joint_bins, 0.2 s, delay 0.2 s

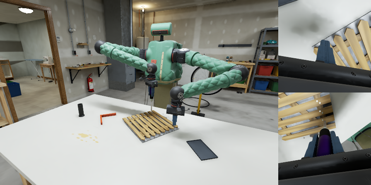R joints 101 16 -108 114 -87 71 -50, 588 127 191, -1 2 -100, -56 -83 -1, 29. L joints 72 60 -87 105 -103 80 59, 737 362 71, 0 0 -100, 21 -98 0, 0. Torso joints 684. Base. Camera 1536 539 539, -83 -46 -31, -48 88 0

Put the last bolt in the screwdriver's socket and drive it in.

128 128 128 128 128 128 128 45 128 128 128 128 128 128 128 10 128 128 128 128
